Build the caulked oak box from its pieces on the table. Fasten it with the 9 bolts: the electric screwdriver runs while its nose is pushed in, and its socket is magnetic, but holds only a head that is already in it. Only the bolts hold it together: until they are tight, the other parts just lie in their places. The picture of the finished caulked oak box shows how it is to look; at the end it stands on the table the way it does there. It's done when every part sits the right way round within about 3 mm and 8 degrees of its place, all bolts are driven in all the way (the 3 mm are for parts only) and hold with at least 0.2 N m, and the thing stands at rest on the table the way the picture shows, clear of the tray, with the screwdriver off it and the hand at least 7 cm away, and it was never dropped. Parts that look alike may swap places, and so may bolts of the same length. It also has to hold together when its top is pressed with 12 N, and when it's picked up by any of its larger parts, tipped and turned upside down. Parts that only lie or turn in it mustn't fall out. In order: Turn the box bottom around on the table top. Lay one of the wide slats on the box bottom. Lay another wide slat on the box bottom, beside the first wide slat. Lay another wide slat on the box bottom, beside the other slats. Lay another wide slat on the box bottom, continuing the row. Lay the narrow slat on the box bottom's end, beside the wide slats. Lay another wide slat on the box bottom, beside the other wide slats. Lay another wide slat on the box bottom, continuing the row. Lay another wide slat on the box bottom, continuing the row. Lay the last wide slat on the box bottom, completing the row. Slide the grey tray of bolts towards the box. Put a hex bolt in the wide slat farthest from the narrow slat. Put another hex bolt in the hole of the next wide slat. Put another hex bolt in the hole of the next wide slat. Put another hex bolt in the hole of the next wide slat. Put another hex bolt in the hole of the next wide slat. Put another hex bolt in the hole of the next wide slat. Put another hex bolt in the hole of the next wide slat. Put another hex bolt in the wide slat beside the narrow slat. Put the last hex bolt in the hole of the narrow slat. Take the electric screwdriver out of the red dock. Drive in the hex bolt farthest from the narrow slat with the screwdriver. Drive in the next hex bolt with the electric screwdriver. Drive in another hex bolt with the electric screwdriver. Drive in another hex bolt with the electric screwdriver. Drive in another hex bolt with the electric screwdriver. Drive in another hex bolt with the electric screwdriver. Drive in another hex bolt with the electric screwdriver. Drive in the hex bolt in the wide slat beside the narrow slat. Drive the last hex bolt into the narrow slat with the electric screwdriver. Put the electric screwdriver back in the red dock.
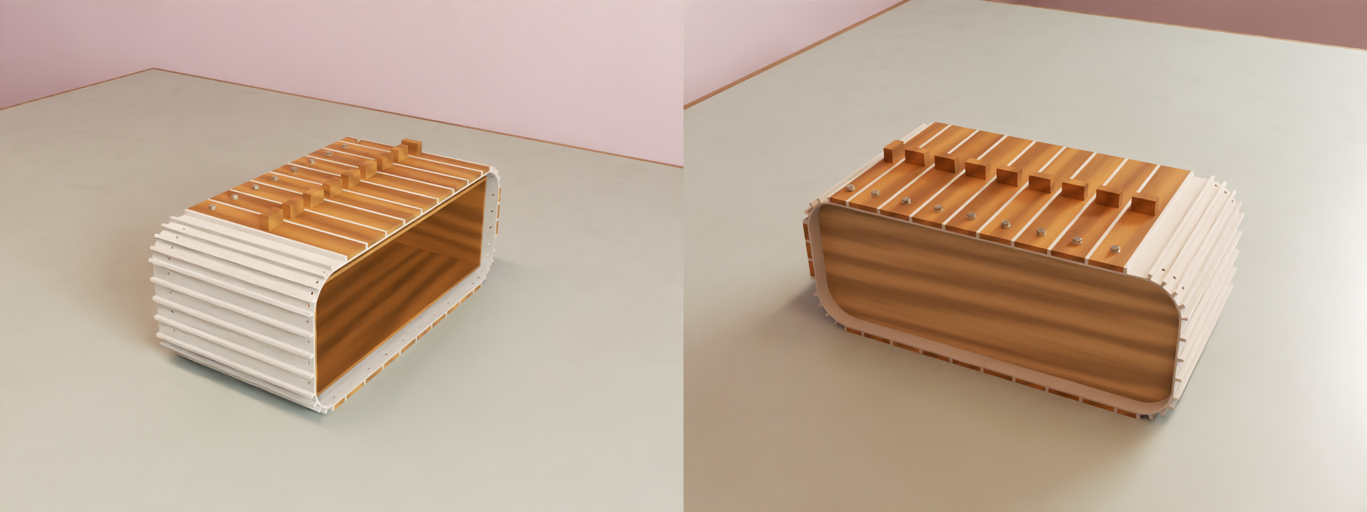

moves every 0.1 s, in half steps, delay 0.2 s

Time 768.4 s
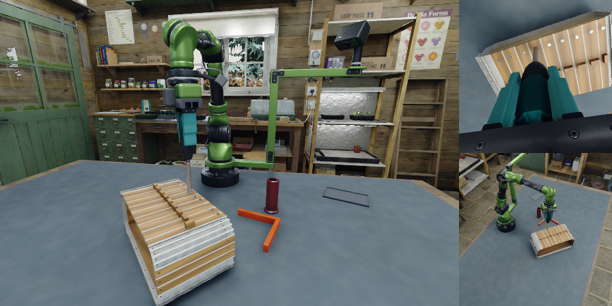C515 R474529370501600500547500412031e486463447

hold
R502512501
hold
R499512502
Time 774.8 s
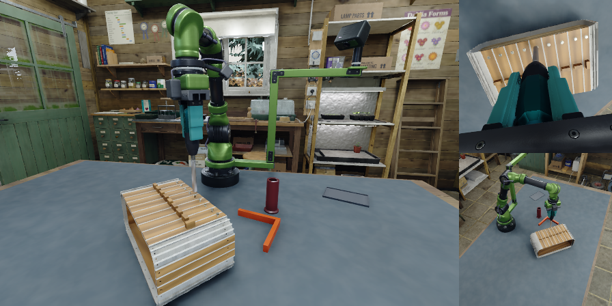C515 R478525365502600501555500416031e486465442

R501508498
R500506500
R500506500
R500508500
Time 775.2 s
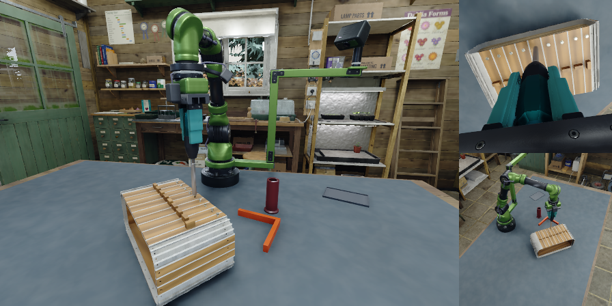C515 R478526365502600501554500416031e486465442

R500510500
hold
R498508499
R500510500
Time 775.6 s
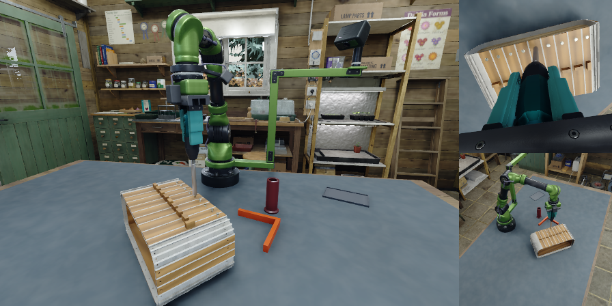C515 R478527365502600501554500416031e486465441

R500510500
hold
R500510500
hold
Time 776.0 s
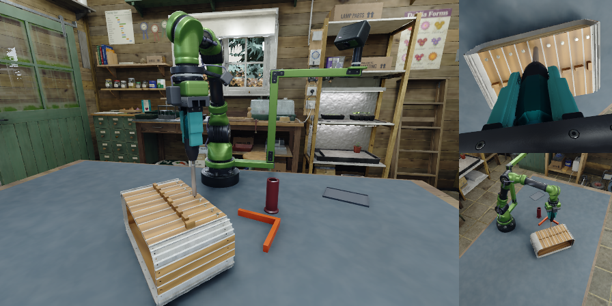C515 R478527365502600501554500416031e486465441

hold
R500510500
hold
R500510500
